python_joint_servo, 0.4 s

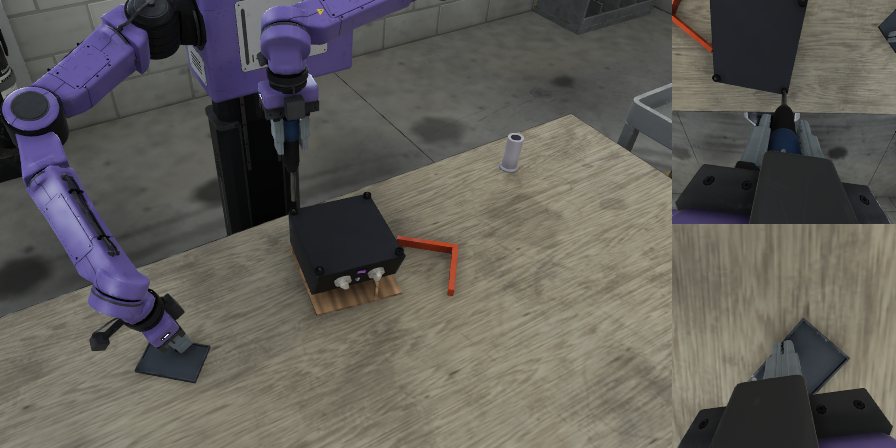R joints 67 65 87 76 -50 -78 -76, 493 -394 20, -7 34 -94, 98 19 0, 2. L joints 116 2 80 96 -36 -95 108, 367 -101 287, 0 0 -100, -16 -99 0, 34. Torso joints 766. Base. Camera 1193 -460 919, -64 35 -68, 48 88 1
right.servo_j([1.163, 1.135, 1.525, 1.322, -0.871, -1.365, -1.333])
right.gripper.move(0.002)
left.servo_j([2.030, 0.042, 1.390, 1.673, -0.621, -1.654, 1.886])
left.gripper.move(0.034)
torso.move(0.766)
base.move(0.000, 0.000, 0.000)

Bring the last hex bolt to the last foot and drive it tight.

right.servo_j([1.171, 1.140, 1.524, 1.329, -0.869, -1.373, -1.327])
right.gripper.move(0.003)
left.servo_j([2.032, 0.052, 1.388, 1.643, -0.607, -1.674, 1.857])
left.gripper.move(0.000)
